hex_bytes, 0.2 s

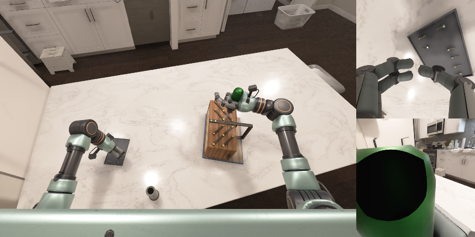R 151 463 423, -94 2 33, 34 2 94, 0, tips 0 6 136, 12 -31 60, -12 -31 61. L -287 725 285, 26 96 -2, -76 22 61, 7, tips 0 13 130, 12 -11 130, -12 -11 130. Base. Head 0 56. Camera 785, 0 83 56, 100 0 0

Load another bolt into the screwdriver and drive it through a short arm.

800800800800800800FFF80080080080080080080080080088086F8E37948088F7F1E800800800800800800800800800800800800800800
